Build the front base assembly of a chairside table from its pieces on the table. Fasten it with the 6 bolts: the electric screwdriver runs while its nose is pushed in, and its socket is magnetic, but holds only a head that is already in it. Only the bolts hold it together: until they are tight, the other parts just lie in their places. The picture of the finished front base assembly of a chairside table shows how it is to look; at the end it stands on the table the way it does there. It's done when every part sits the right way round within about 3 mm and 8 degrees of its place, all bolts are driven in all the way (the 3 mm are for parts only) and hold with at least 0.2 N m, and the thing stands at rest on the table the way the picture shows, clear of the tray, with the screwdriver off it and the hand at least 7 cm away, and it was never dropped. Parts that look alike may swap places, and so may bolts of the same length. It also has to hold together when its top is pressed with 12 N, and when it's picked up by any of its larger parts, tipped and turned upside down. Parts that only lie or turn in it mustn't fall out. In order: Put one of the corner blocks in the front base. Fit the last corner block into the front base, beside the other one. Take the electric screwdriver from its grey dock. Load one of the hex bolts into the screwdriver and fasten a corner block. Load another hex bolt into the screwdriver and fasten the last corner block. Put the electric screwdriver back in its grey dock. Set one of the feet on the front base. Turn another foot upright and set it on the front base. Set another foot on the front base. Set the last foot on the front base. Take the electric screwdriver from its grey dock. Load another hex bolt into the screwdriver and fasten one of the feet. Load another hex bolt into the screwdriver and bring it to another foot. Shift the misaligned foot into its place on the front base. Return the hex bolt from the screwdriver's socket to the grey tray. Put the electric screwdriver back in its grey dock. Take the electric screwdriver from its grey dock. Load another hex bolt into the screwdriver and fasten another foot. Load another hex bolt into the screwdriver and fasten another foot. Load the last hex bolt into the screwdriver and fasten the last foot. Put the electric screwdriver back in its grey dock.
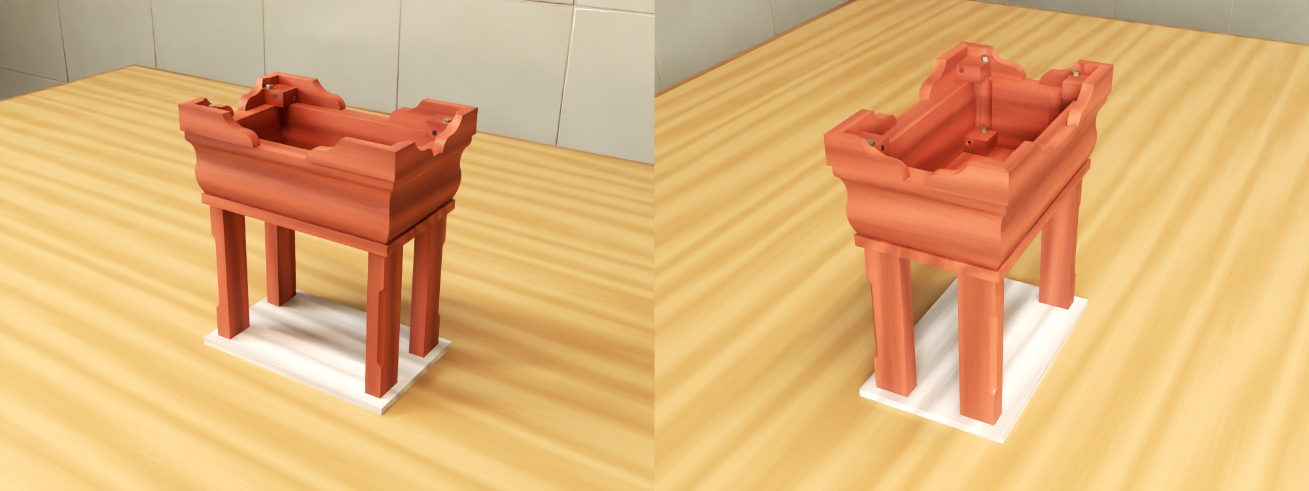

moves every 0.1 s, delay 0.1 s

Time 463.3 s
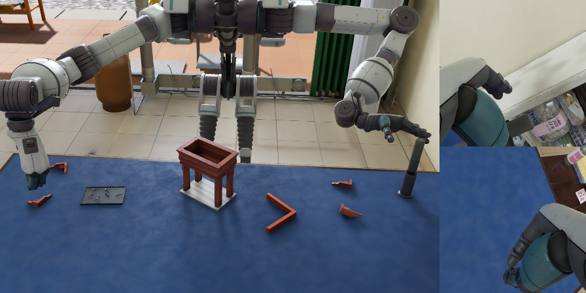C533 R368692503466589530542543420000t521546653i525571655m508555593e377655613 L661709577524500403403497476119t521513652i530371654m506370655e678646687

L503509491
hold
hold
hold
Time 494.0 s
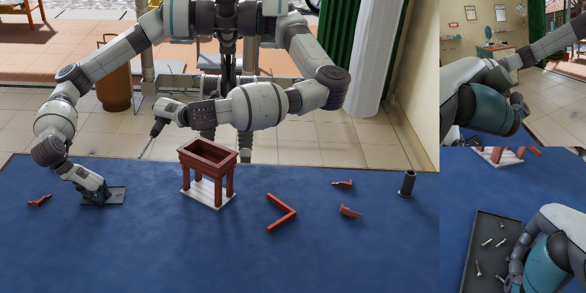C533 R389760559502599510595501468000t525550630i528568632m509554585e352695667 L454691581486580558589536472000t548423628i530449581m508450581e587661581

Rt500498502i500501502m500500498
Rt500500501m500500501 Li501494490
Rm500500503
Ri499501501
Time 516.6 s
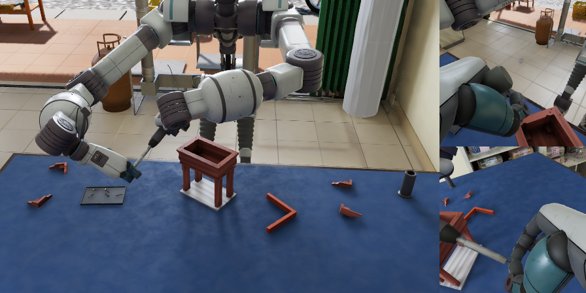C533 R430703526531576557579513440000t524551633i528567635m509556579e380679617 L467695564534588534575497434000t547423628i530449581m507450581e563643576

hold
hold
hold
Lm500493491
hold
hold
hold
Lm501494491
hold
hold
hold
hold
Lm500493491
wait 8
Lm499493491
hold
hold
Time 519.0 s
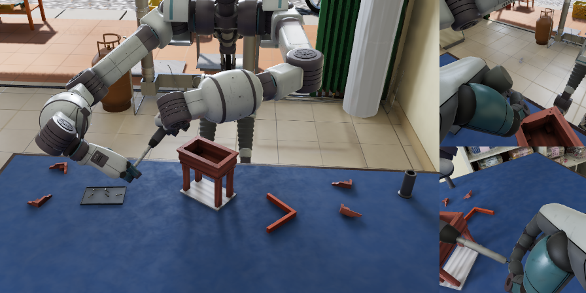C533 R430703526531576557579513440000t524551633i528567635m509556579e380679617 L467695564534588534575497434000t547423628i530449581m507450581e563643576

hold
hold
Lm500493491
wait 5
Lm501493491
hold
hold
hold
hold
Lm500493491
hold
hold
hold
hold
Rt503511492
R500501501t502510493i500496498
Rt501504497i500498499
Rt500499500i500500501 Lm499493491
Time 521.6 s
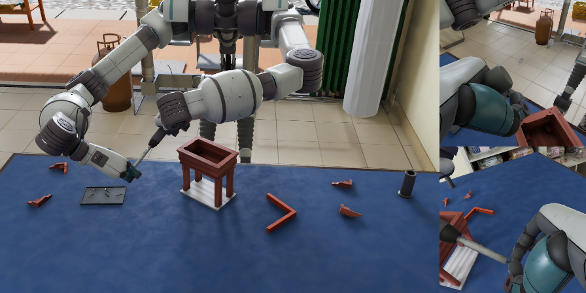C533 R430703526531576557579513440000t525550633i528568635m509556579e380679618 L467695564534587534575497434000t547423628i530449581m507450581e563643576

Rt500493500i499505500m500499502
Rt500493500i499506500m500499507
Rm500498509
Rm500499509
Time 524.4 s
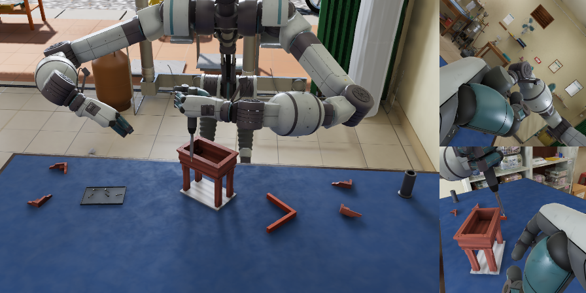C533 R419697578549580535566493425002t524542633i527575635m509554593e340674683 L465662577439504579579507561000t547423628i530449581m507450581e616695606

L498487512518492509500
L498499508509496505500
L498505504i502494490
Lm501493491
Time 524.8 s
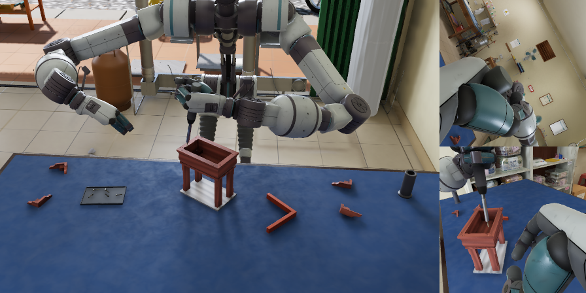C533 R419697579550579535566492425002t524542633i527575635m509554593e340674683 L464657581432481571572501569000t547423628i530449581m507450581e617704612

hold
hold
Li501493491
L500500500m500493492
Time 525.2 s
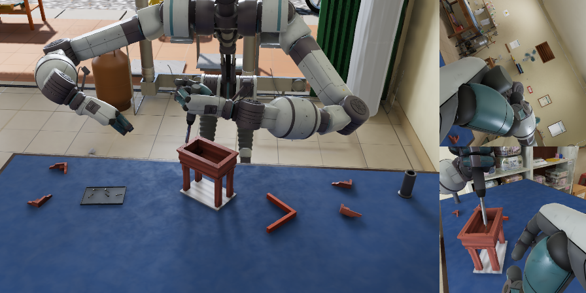C533 R419697579550579535566492425002t524542633i527575635m509554593e340674683 L464658581433480571572502569000t548423628i530449581m508450581e616704612

hold
hold
Li500493491
hold
Lm499493492
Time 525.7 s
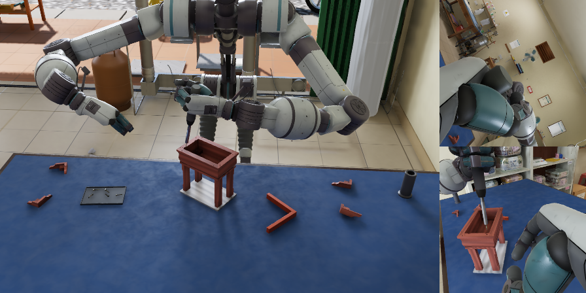C533 R419697579550579535566492425002t524542633i527575635m509554593e340674683 L464658581433480571572502569000t548423628i530449581m508450581e616704612

hold
hold
hold
Lm500493492
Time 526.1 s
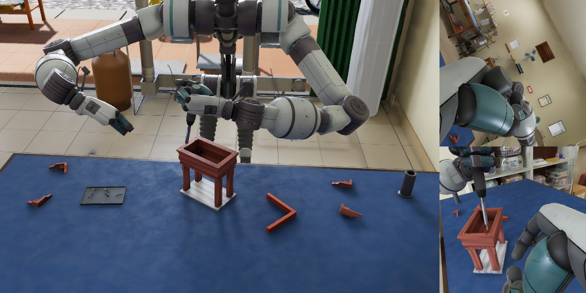C533 R419697579550579535566492425002t524542633i527575635m509554593e340674683 L464658581433480571572502569000t547423628i530449581m507450581e616704612

hold
hold
Li501494491
Lm501493492
hold
hold
Li501493491
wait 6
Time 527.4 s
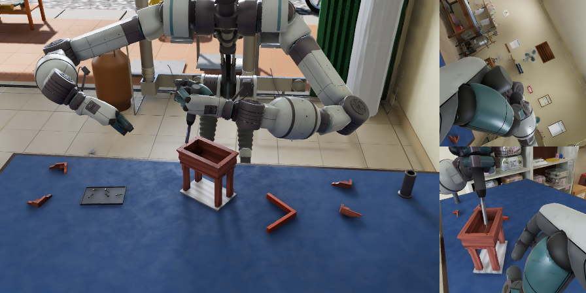C533 R419697579550579535566492425002t524542633i527575635m509554593e340674683 L464658581433480571572502569000t548423628i530449581m508450581e616704612

Lm500493492
hold
Li502494491
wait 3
Li501493491m499493491
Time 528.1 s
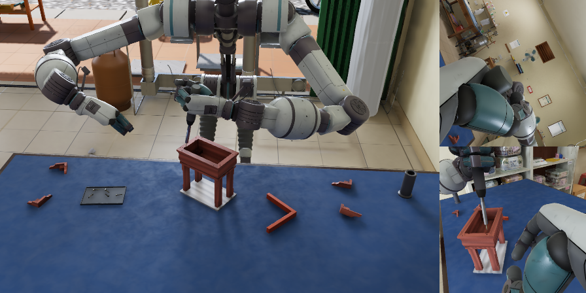C533 R419697579550579535566492425002t524542633i527575635m509554593e340674683 L464658581433480571572502569000t548423628i531449581m508450581e616704612

hold
hold
Li501493491
L500505501
L500512501
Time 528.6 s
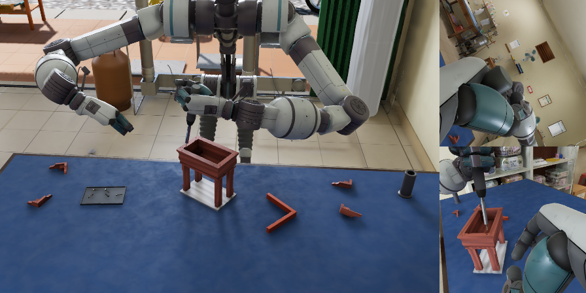C533 R419697579550579535566492425002t524542633i527575635m509554593e340674683 L464658581433480571572502569000t548423628i530449581m507450581e616704612

L501518501500500500500i501493491m500493492
L501518500
L500516501500500500500
L498512502
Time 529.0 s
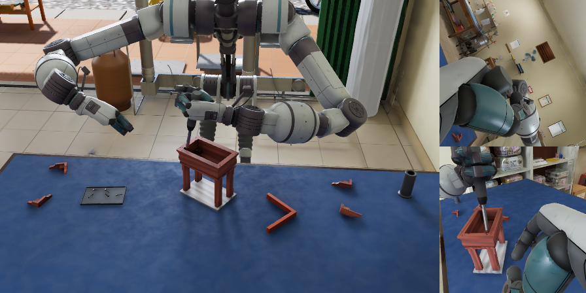C533 R419697579550579535566492425002t524542633i527575635m509554593e340674683 L464665581433480571572502569000t548423628i530449581m507450581e615709616

L498508502
L499504501m501493492
Li500493491
hold
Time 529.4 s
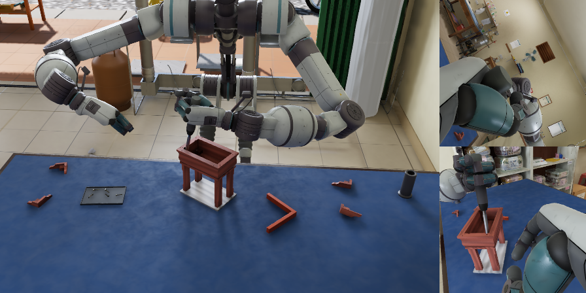C533 R419697579550579535566492425002t524542633i527575635m509554593e340674683 L464668582433479571572502569000t548423628i530449581m508450581e615711617

L500499500
hold
hold
Li501494491
Lm500494492
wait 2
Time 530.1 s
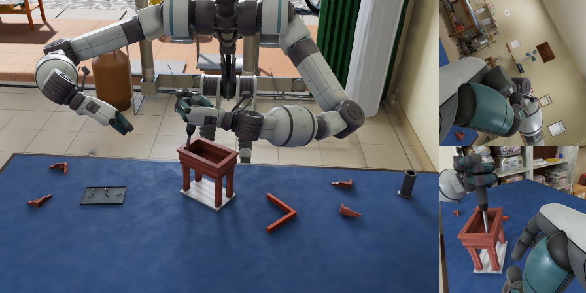C533 R419697579550579535566492425002t524542633i527575635m509554593e340674683 L464668581433479571572501569000t548423628i530449581m508450581e615711617

hold
hold
hold
Li501494491
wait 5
Lm499494492
hold
hold
hold
hold
Lm500493492
hold
Lm501494492
hold
hold
hold
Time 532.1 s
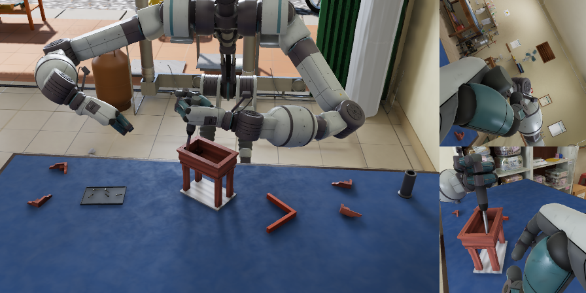C533 R419697579550579535566492425002t524542633i527575635m509554593e340674683 L464668581433479571572501569000t548423628i530449581m508450581e615711617

Li501494491
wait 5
L500500500
L499501500500500499500
L499502500
L500503501500500500500
L500503501500500500500m500493492
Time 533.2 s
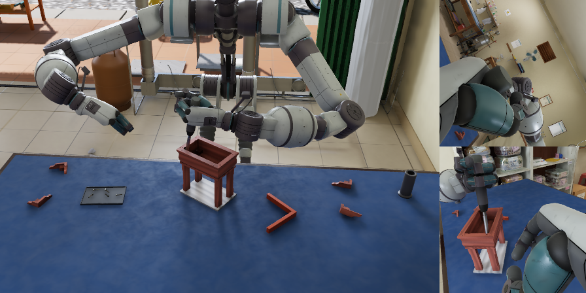C533 R419697579550579535566492425002t524542633i527575635m509554593e340674683 L464669581433479571572501569000t548423628i530449581m508450581e615711617

L499503501
hold
hold
L501501500
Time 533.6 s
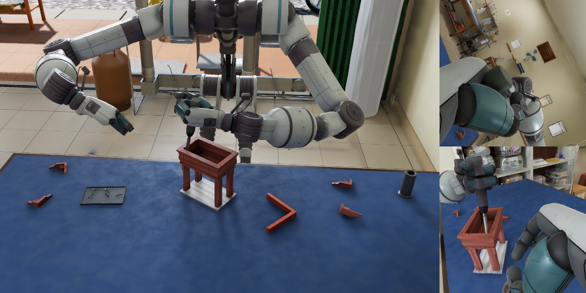C533 R419697579550579535566492425002t524542633i527575635m509554593e340674683 L464669582433479571572501569000t548423628i530449581m508450581e615712617

hold
L501501499m499494491
L501501499
L501501499
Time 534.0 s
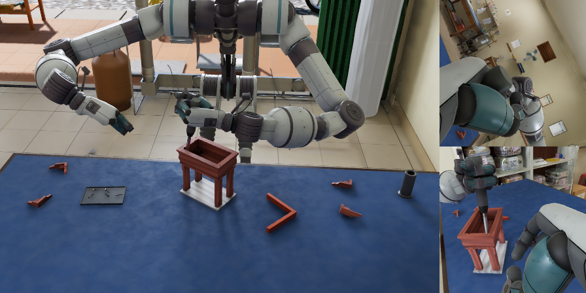C533 R419697579550579535566492425002t524542633i527575635m509554593e340674683 L464669581433479571572501569000t548423628i530449581m507450581e615712617

L502501499
hold
L501501498
L500501499m500493492
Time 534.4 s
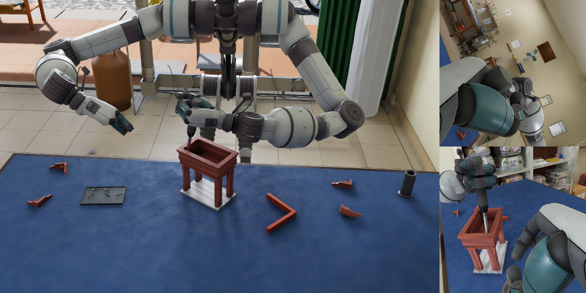C533 R419697579550579535566492425002t524542633i527575635m509554593e340674683 L465670581433479571572501569000t548423628i530449581m507450581e615712618

hold
hold
L499501500
hold
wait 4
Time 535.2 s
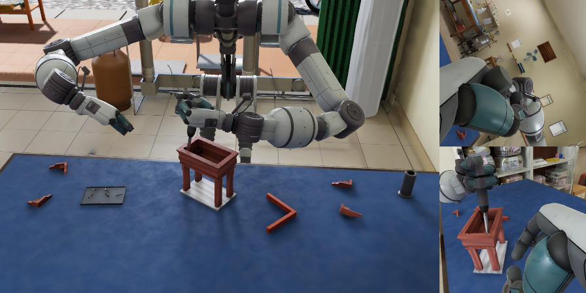C533 R419697579550579535566492425002t524542633i527575635m509554593e340674683 L464670581432479571572501569000t548423628i530449581m508450581e615711617

Lm500494491
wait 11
Li501493491
Lm501493492
hold
Lm500493492
hold
hold
hold
hold
hold
hold
hold
hold
hold
Li500493491
hold
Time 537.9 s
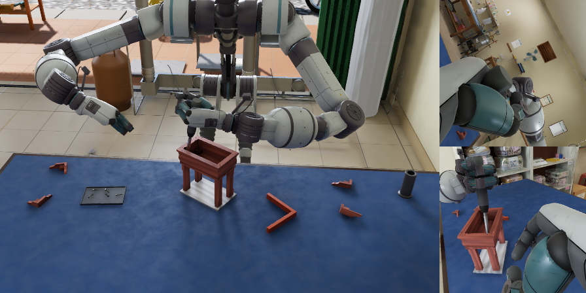C533 R419697579550579535566492425002t524542633i527575635m509554593e340674683 L464670581432480571572501569000t548423628i530448581m508450581e615711617

hold
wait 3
Li501494491
hold
L500500500m500494491
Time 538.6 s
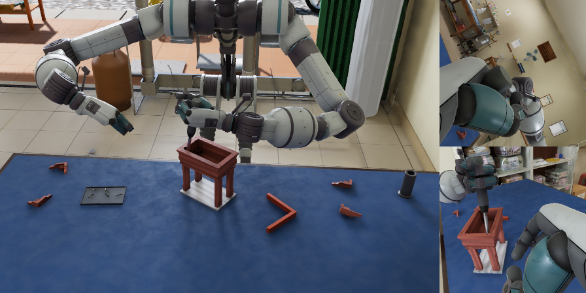C533 R419697579550579535566492425002t524542633i527575635m509554593e340674683 L464670581432479571572501569000t548423628i530449581m508450581e615711617

L501499499
L500498500
hold
L499498501
L499499501
L499500502
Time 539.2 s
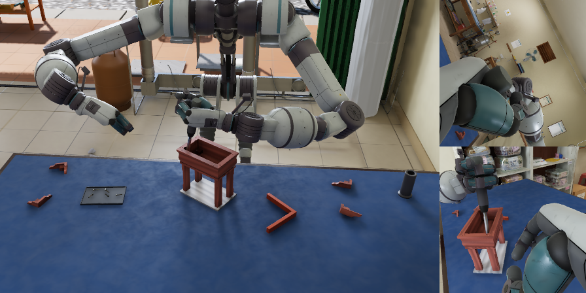C533 R419697579550579535566492425002t524542633i527575635m509554593e340674683 L464669581433479571572501569000t548423628i530449581m508450580e615712617

L499501502
hold
L500501500m500493492
hold
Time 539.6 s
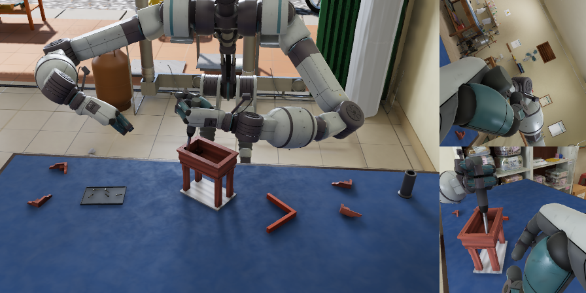C533 R419697579550579535566492425002t524542633i527575635m509554593e340674683 L464669582433479571572501569000t548423628i530449581m508450581e615712617

L500501499
L501500499
L501500499
L501500499
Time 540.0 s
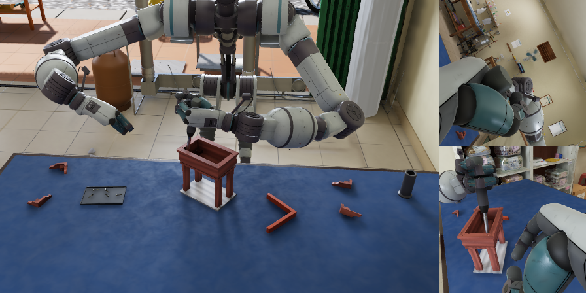C533 R419697579550579535566492425002t524542633i527575635m509554593e340674683 L464669581433479571572501569000t548423628i530449581m508450581e615712617

L501500499
L501499499
L501499499i501494491
hold
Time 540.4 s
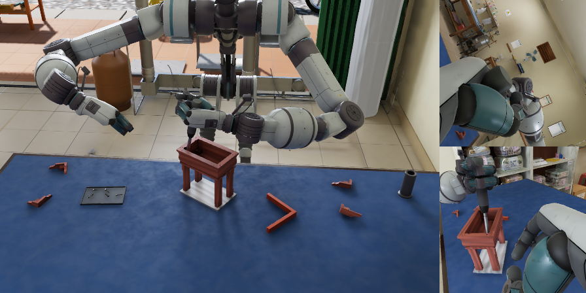C533 R419697579550579535566492425002t524542633i527575635m509554593e340674683 L465670581433478571572501569000t548423628i530449581m508450581e615712618

L500500500
hold
L500500501
hold
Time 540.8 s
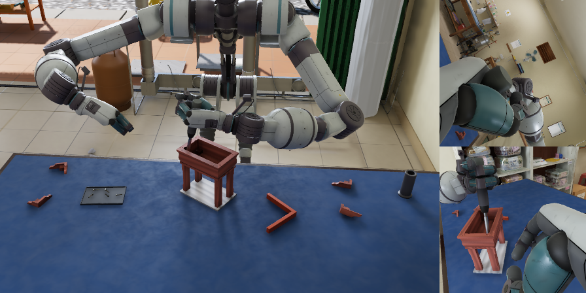C533 R419697579550579535566492425002t524542633i527575635m509554593e340674683 L465670581433478571572501569000t548423628i530449581m508450581e615712618

hold
hold
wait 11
Lm500494492
hold
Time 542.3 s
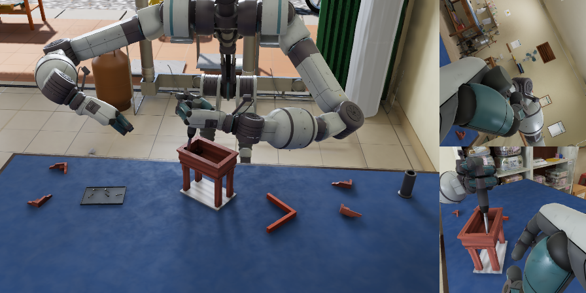C533 R419697579550579535566492425002t524542633i527575635m509554593e340674683 L465670581433478571572501569000t548423628i530449581m508450581e615712618

hold
hold
hold
hold
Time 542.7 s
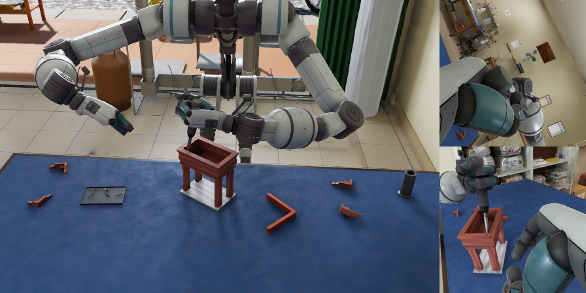C533 R419697579550579535566492425002t524542633i527575635m509554593e340674683 L465670581433478571572501569000t548423628i530449581m508450581e615712618

hold
hold
hold
hold
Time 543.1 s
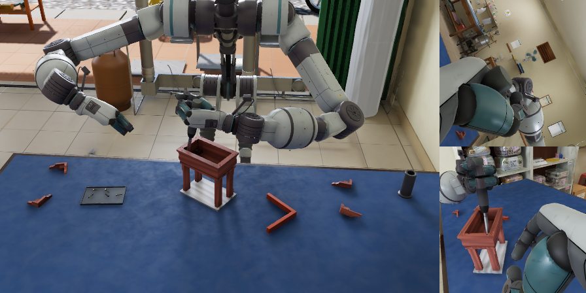C533 R419697579550579535566492425002t524542633i527575635m509554593e340674683 L465670581433478571572501569000t548423628i530449581m508450581e615712618

hold
hold
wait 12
L498500501499500499500
L496500503498500498500
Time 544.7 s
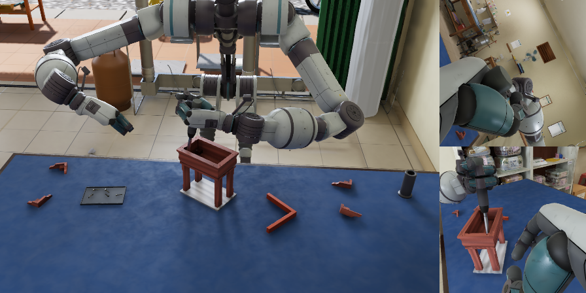C533 R419697579550579535566492425002t524542633i527575635m509554593e340674683 L464670581433479571572501569000t548423628i530449581m508450581e615712618

L496501504497500497500
L496501504497500496500e505487493
L496501504
L495500503497500497500
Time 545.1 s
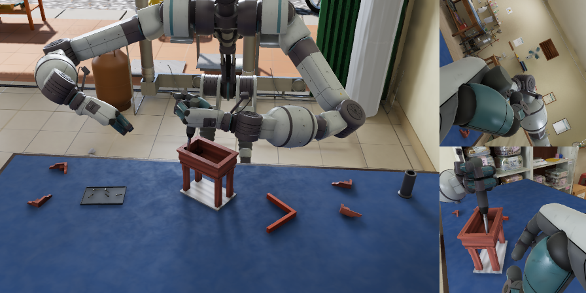C533 R419697579550579535566492425002t524542633i527575635m509554593e340674683 L463670582432483571572500569000t548423628i530449581m508450581e615709616

L495502504497500496500
L495500503497500496500
L496501504498500497500
L496501504497500497500
